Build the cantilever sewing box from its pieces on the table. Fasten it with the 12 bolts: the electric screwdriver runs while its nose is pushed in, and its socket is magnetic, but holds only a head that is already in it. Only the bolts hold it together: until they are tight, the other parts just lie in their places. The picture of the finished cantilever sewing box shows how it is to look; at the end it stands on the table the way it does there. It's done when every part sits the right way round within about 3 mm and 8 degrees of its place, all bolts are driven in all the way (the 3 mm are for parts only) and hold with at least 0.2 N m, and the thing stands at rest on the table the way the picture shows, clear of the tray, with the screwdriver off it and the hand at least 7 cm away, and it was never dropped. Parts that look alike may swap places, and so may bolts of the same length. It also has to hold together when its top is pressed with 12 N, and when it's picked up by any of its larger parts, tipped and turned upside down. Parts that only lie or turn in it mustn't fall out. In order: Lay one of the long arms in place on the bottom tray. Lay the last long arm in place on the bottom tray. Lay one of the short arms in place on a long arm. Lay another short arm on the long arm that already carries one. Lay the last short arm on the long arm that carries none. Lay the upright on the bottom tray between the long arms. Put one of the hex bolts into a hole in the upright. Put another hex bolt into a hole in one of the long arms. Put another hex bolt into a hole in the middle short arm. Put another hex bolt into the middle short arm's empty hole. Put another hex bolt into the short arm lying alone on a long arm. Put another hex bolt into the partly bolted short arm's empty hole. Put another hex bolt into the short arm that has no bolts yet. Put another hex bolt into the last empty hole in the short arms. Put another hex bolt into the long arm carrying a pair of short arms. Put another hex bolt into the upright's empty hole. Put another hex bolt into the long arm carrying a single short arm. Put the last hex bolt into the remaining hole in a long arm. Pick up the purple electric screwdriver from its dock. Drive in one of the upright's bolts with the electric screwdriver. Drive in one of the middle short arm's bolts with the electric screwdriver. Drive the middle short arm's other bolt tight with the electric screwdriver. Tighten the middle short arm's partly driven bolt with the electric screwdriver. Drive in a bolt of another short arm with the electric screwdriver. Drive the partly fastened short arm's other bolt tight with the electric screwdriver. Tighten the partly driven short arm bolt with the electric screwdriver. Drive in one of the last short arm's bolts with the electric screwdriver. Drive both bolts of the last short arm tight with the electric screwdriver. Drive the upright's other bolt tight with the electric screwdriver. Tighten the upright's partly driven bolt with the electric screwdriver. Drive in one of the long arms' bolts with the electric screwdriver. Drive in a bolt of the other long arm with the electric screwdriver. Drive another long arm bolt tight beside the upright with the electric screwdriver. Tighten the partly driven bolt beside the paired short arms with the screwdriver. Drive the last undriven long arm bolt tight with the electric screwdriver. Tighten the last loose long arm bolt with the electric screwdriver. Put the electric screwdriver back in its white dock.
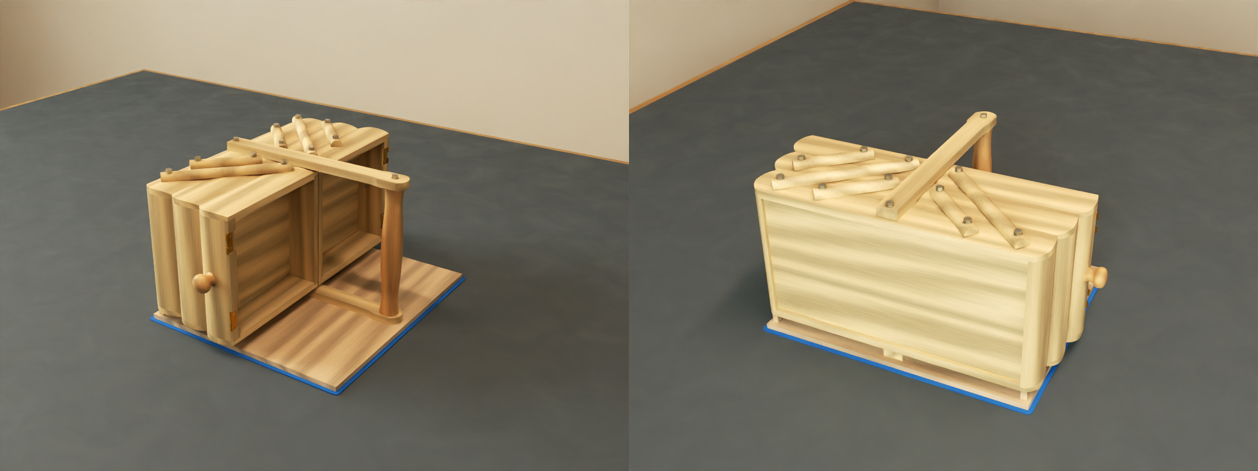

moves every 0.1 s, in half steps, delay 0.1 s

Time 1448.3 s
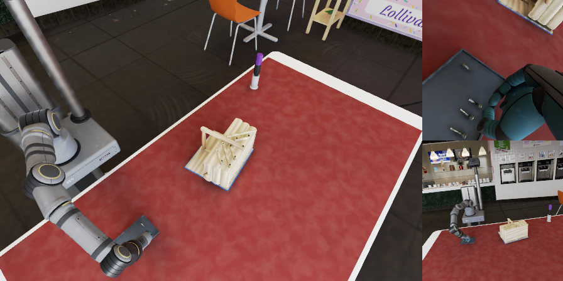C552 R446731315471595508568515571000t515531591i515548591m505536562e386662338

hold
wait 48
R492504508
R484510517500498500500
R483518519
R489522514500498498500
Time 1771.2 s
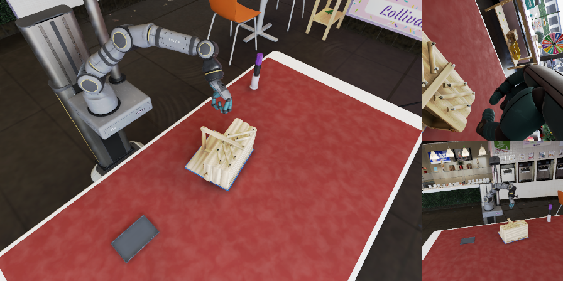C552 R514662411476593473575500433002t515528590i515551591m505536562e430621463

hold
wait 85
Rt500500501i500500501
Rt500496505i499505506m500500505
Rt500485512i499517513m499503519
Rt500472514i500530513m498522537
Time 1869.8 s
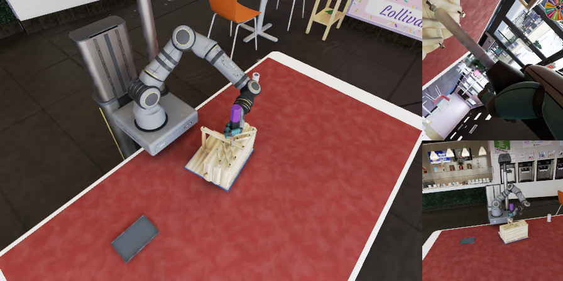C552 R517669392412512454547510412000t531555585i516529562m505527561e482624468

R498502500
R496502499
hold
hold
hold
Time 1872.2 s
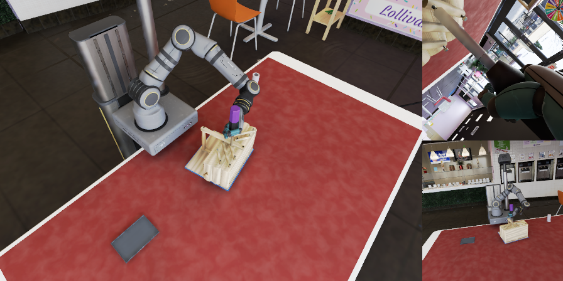C552 R516670392412514454547510412000t530555586i516529562m505527561e482623468

hold
hold
R500498498
hold
R500496498t498508495
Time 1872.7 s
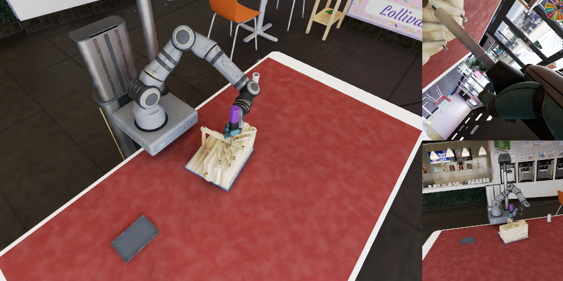C552 R516670392412513454547509412000t530555586i516529562m505527561e482624468

hold
hold
hold
hold
hold
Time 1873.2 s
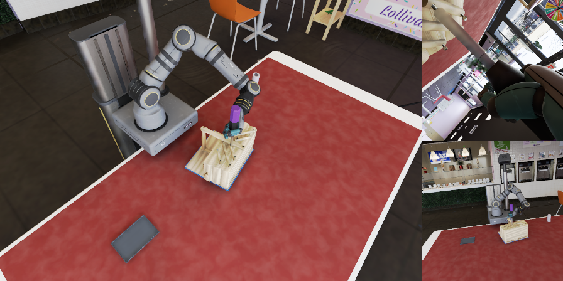C552 R516670392412512454547510412000t531555586i516529562m505527561e482624468

hold
hold
Ri501508479
hold
hold
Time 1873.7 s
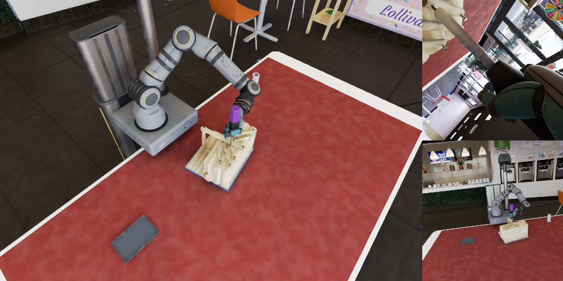C552 R516670392412512454547510412000t531555586i516529562m505527561e482624468

hold
R501500496
hold
R502498499
R500498500
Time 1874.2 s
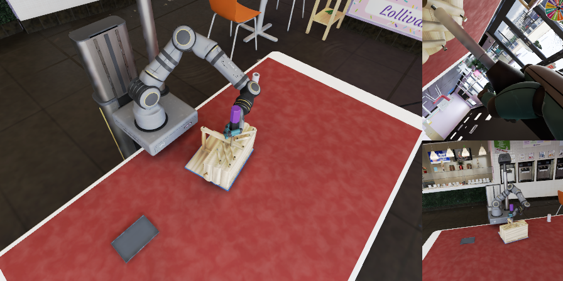C552 R517670392412512454547510412000t531555586i516529562m505527561e483624468

R500498502
R496500501
hold
R495500497
R495500495
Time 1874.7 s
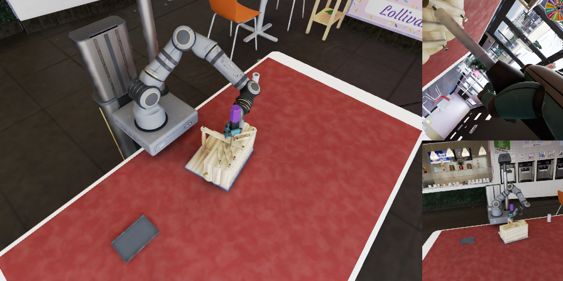C552 R516670393412512454547509412000t531555586i516529562m505527561e482624468

hold
R497498493
hold
R501500494
hold
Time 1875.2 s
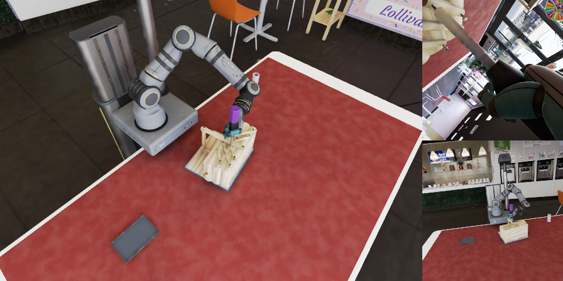C552 R516670392412513454547510412000t531555586i516529562m505527561e482624468

R502498499
R502498500
R500498502
hold
hold
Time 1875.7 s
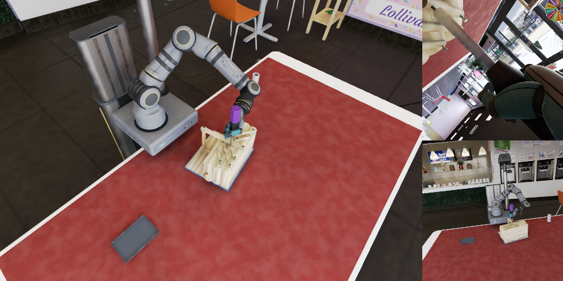C552 R517670392412513454547510412000t531555586i516529562m505527561e482624468

hold
hold
hold
Ri502508479
hold
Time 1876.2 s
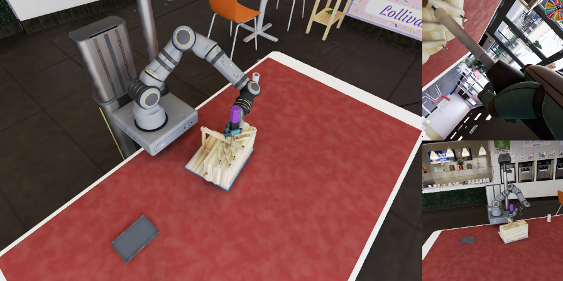C552 R517670392412512454547510412000t531555586i516529562m505527561e482624468

hold
hold
hold
hold
hold
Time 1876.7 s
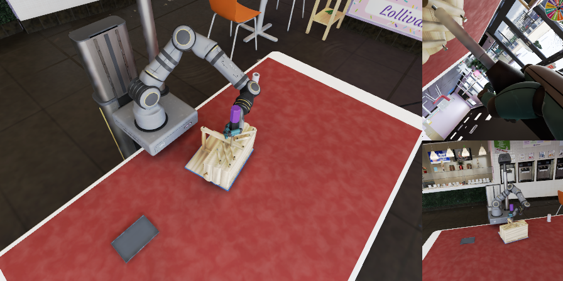C552 R517670392412512454547510412000t531555586i516528562m505527561e482624468

hold
hold
Ri501508479
hold
hold
hold
hold
Rt498507495
hold
hold
hold
hold
Rt498507496
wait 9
Rt497508495
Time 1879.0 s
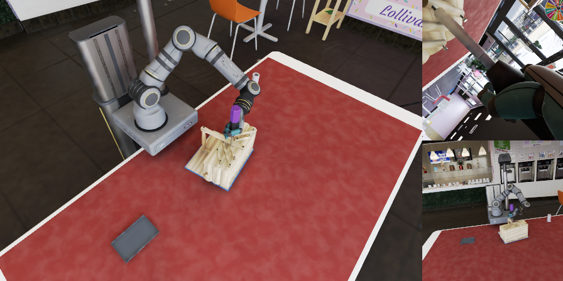C552 R517670392412512454547510412000t531555586i516528562m505527561e482624468

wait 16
R497500497
hold
R497502497
R497504497
R497508497
hold
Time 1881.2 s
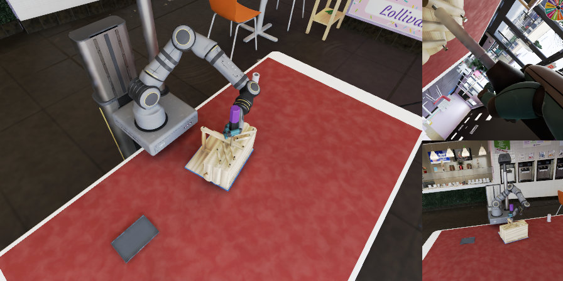C552 R516670392412513454547509412000t531555586i516528562m505527561e482624468

R499508498
hold
R499506498i502508479
hold
hold
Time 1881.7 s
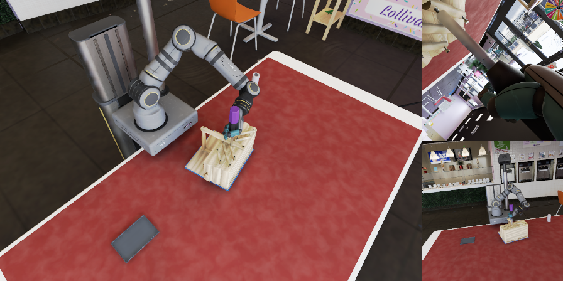C552 R516671392412514454547509412000t531555586i516528562m505527561e482624468

hold
hold
hold
hold
hold
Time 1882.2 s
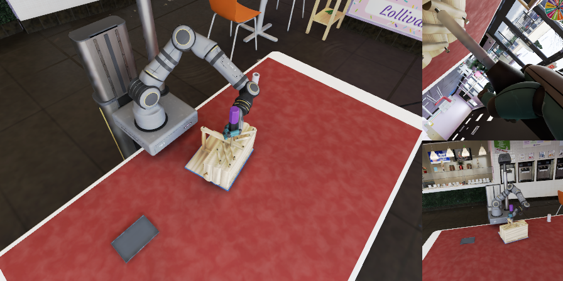C552 R516671392412514454547509412000t531555586i516528562m505527561e482624468

hold
hold
hold
R499500498
R499496498
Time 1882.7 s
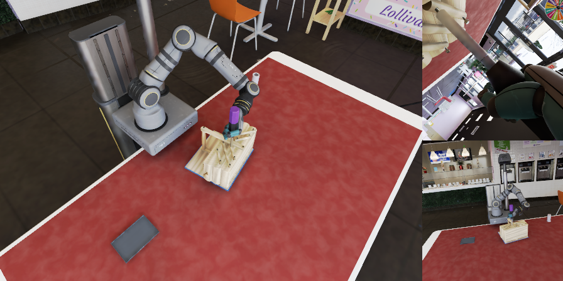C552 R516671392412514454547509412000t531555586i516528562m505527561e482624468

R500496498
R500496498
Ri501508479
hold
R498498500
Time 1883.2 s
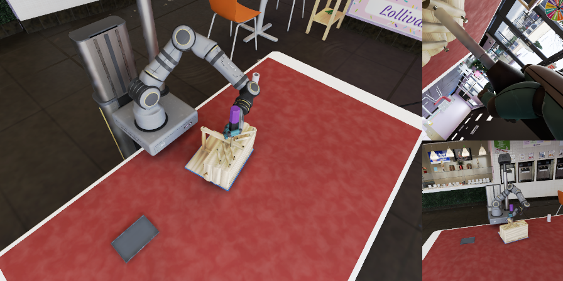C552 R516670392412513454547510412000t531555586i516528562m505527561e482624468

hold
hold
hold
R499498498502500500500
hold
hold
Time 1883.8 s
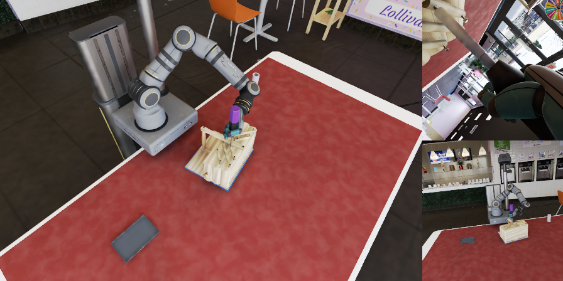C552 R516670392412513454547509412000t531555586i516528562m505527561e482624468

hold
hold
hold
hold
hold
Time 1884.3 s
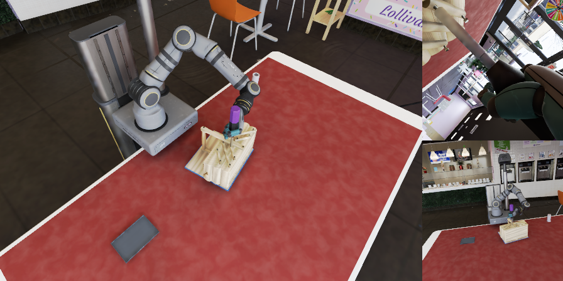C552 R516670392412513454547510412000t531555586i516528562m505527561e482624468

hold
hold
hold
hold
hold
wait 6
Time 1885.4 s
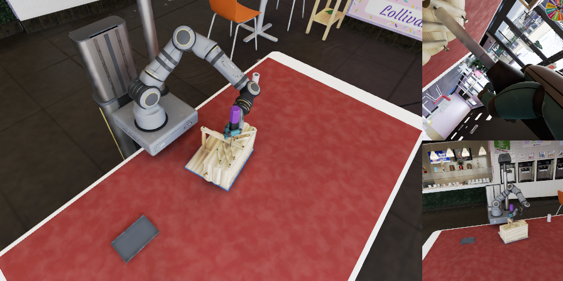C552 R516670392412513454547510412000t531555586i516528562m505527561e482624468

hold
Ri502508479
Rt497507496
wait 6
Ri501508479
hold
hold
hold
hold
hold
Rt498508495
hold
hold
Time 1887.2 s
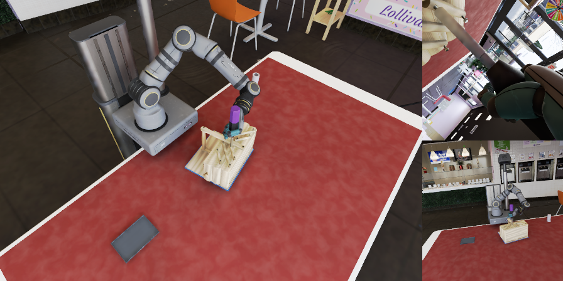C552 R516670392412513454547510412000t531555586i516528562m505527561e482624468

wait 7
R499500498
R497504497
R497506497
R497508497
R498508500
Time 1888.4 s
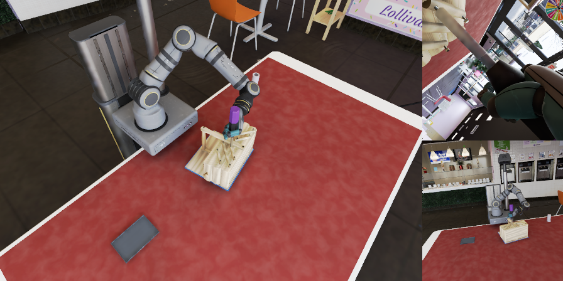C552 R516671392412513454547510412000t531555586i516528562m505527561e482624468

hold
hold
R499504498
hold
hold
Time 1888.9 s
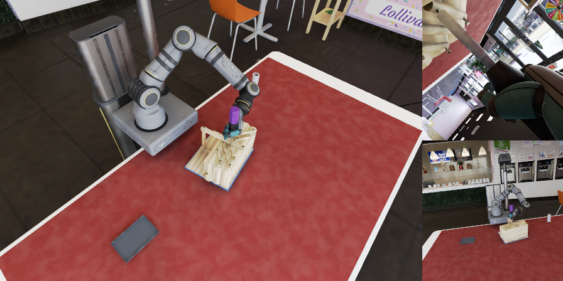C552 R516671392412514455547510412000t531555586i516528562m505527561e482624468

hold
Rt497508495
R499504498
hold
hold
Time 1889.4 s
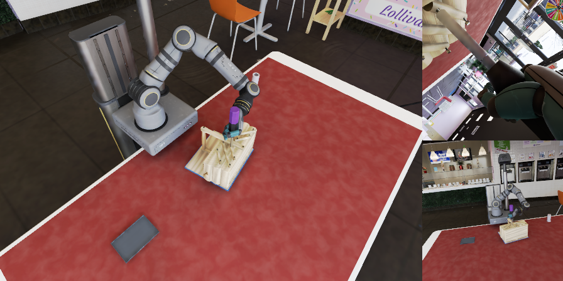C552 R516671392412514454547510412000t531555586i516528562m505527561e483624468

hold
hold
hold
hold
hold
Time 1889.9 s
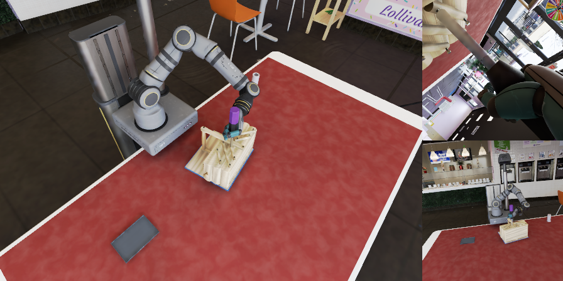C552 R516672392412514454547510412000t531555586i516528562m505527561e483624468

hold
Ri502508479
hold
hold
hold
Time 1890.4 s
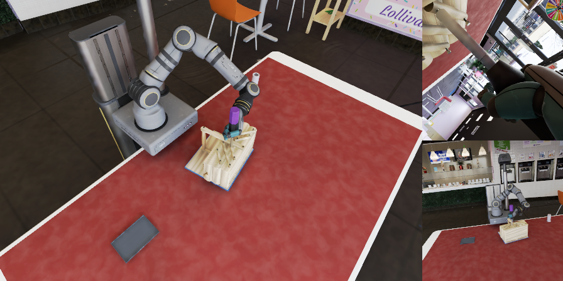C552 R516672392412514454547510412000t531555586i516528562m505527561e483624468

hold
hold
hold
hold
hold
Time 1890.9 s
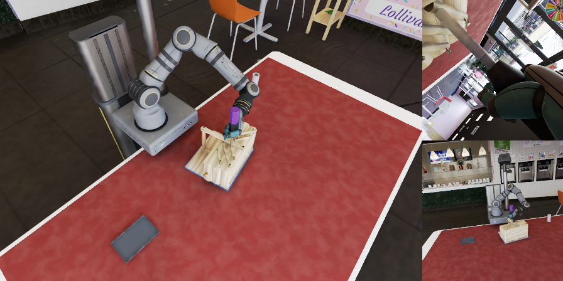C552 R516672392412514454547510412000t531555586i516528562m505527561e483624468

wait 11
Ri501508479
hold
hold
hold
hold
hold
R500498498
hold
R500496498
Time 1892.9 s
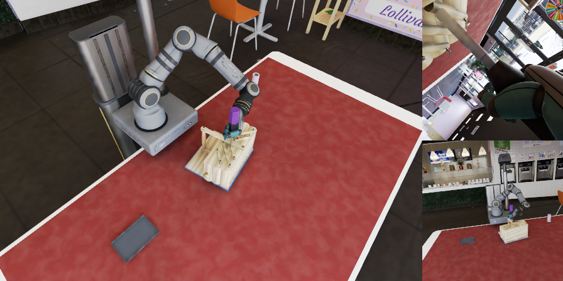C552 R516671392412514455547510412000t531555586i516528562m505527561e483624468

R500496498
R500496500
R500494500i502508479
R500492500
R499488498
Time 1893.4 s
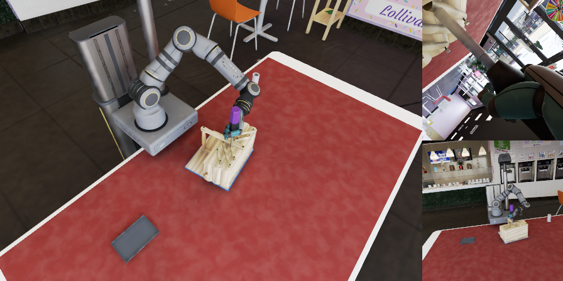C552 R517671392412512454547510412000t531555586i516528562m505527561e483624468

R499484498
R508482492
R523480483
R539484472
R551490465
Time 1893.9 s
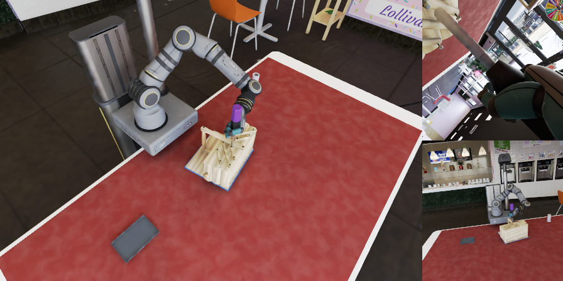C552 R518668391412512454547510412000t531555586i516528562m505527561e483624467

R551494465
R544496469
R528496478t498508494
hold
hold
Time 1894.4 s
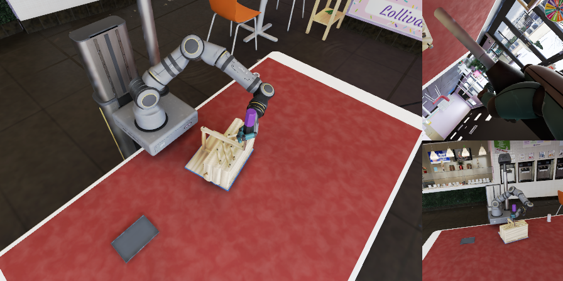C552 R528666385412512455546510412000t531555586i516528562m505527561e491630462

hold
hold
Ri501508479
Rt497507496
hold
hold
hold
hold
hold
hold
hold
hold
Rt497507496
hold
hold
hold
hold
hold
hold
hold
hold
Rt498507496
hold
hold
hold
hold
hold
Rm501510486
hold
hold
Rm500510486
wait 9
Rm499510486
hold
hold
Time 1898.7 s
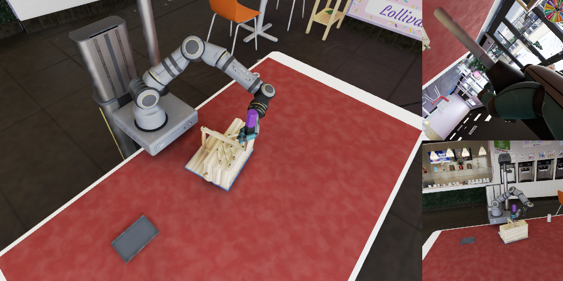C552 R529666384412512454547510412000t531555586i516528562m504527561e491630461

hold
hold
Rt497508495
Rm500510486
hold
Ri502508480
hold
hold
Rm501510486
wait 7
R493500496m500510485
R476500488
R459500480
R445500473
R443502470m499510485
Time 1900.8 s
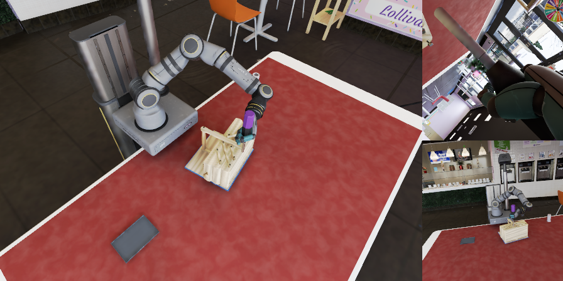C552 R526667383412512454547510412000t531555586i516528562m505527561e489628462

R453506474
R467508482
R484508490
R493506496
R499506498t498508494
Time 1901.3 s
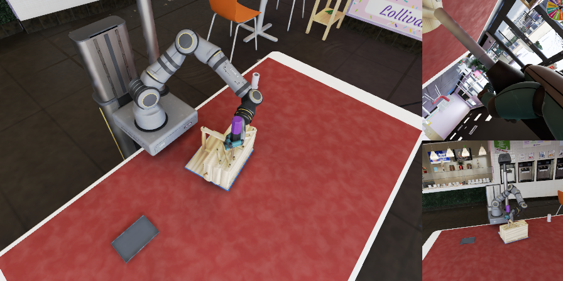C552 R516668378412512454547510412000t531555586i516528562m504527561e486624462

R499506498
R500504498m500510486
R502500499
hold
R502498499
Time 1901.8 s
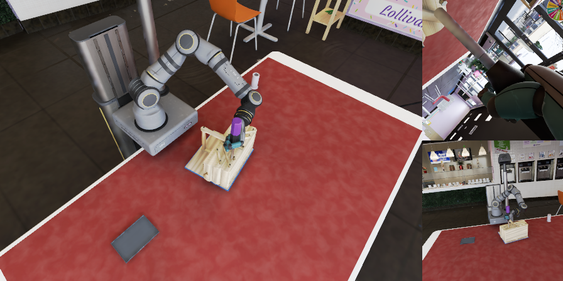C552 R516670378412512454547510412000t531555585i516528562m504527561e487625462

R502498500t497507496m501510485
R502498500i501508479
hold
hold
hold
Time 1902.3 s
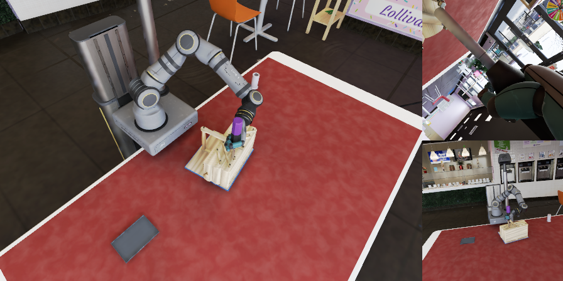C552 R517670378412512454547510412000t531555585i516528562m505527561e487625462

R497496497
R497492497
R499490498
R500492498m500510486
Rt498507496
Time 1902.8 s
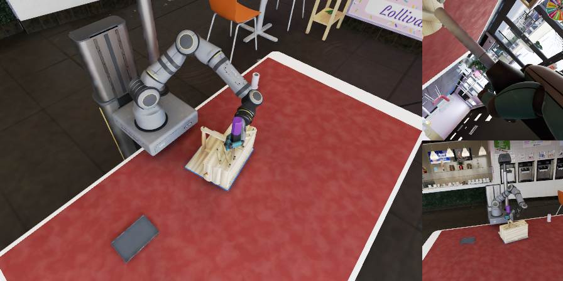C552 R517669378412512454547510412000t531555585i516528562m505527561e487625462

hold
R499498498
Ri501508480m499510485
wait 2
Rt497507496
R504496501
R517490508
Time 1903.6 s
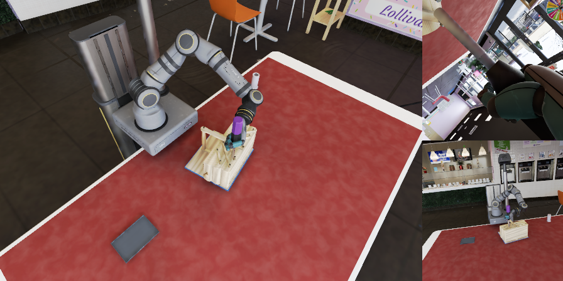C552 R517668378412512454547510412000t531555586i516528562m504527561e487625462

R531486516
R544490523m501510486
R546496523
R541500520
R528498511i502508480
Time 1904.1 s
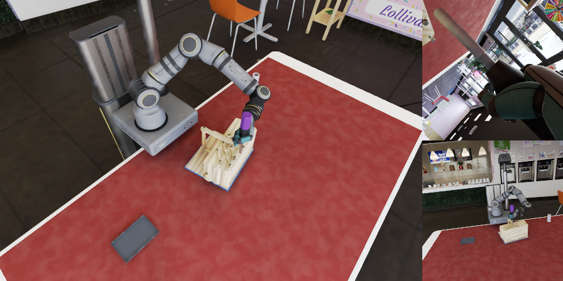C552 R525667383412512454547510412000t531555586i516528562m505528561e489627462

R513498505
hold
hold
hold
hold
hold
hold
Rm500510485
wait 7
Rm499510485
hold
Rt498507495
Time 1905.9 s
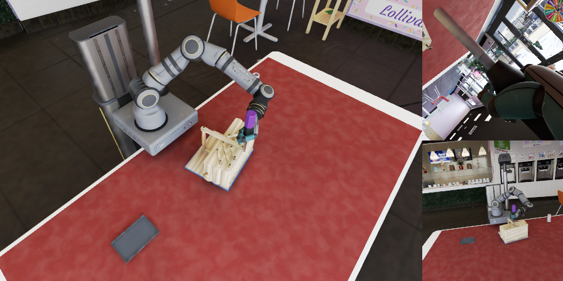C552 R528667384412512454547510412000t531555586i516528562m504527561e491629461

hold
hold
hold
Rm500510486
hold
hold
Rm501510486
hold
hold
Ri501508480
hold
hold
hold
hold
Rt497507496
Rm500510485
hold
hold
hold
hold
Rm499510486
hold
hold
Rt497507496
hold
hold
Rm500510486
Ri502508480
Rm501510486
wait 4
R491498494
R478498489e492494508
R465500482t498507496
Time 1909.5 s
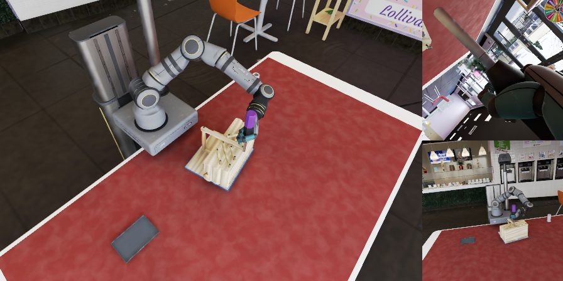C552 R528667384412512454547510412000t530555586i516528562m505528561e491629461

R458500478
R462502477
R469502482500500498500
R482504488
R491504494
